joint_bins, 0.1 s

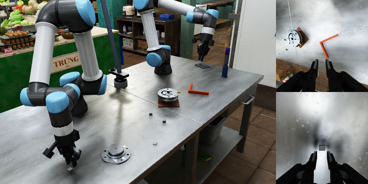R joints -48 16 122 138 90 -149, 478 -682 42, -1 0 -100, -98 -19 1, 27. L joints -16 -13 119 101 71 -17, 465 314 230, 0 -35 -94, 0 94 -35, 20. Camera 1184 -959 673, -65 62 -43, 70 71 -4

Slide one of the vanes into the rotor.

128 129 128 129 128 128 80 128 128 128 128 128 128 61
